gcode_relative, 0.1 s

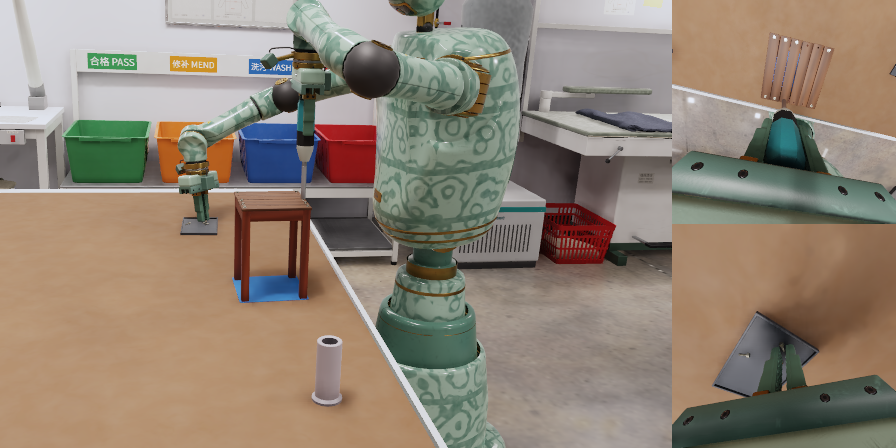R 549 -355 17, -12 12 -99, -71 -70 0, 7. L 361 163 353, 0 0 -100, 2 -100 0, 34. Base. Camera 620 1620 588, -21 -94 -28, -98 21 5

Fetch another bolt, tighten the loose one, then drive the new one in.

T1 G91 G1 X0.0 Y0.0 Z0.0 A0.0 B0.0 C0.0 S8.7
T2 G91 G1 X0.2 Y-0.2 Z-0.7 A0.0 B0.0 C0.0 S0.0
